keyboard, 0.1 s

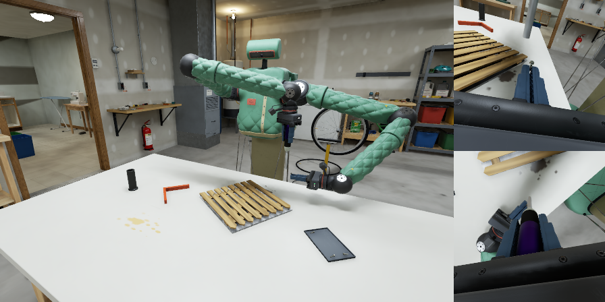R 278 260 979, 2 100 0, -46 0 89, 30. L 320 447 976, -87 6 49, 50 -1 87, 2. Base. Camera 539, 0 31 95, 100 0 0

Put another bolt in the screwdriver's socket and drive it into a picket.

R> d6 f3 x10 L> z2
